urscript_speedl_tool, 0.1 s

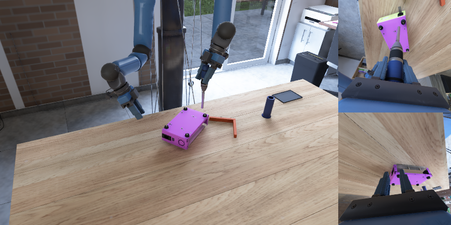R -126 651 939, 49 87 -8, 15 1 99, 28. L 148 520 1023, -42 87 -28, 55 -1 -84, 38. Base. Camera 1547, 0 56 83, 100 0 0

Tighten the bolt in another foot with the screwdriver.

speedl(in_tool([0.000, 0.000, 0.000, 0.00, 0.00, 0.00]), a=5) # right
rq_move(178) # right
speedl(in_tool([-0.070, -0.172, 0.046, 0.00, 0.00, 0.00]), a=5) # left
rq_move(179) # left
set_base([0.000, 0.000, 0.00])
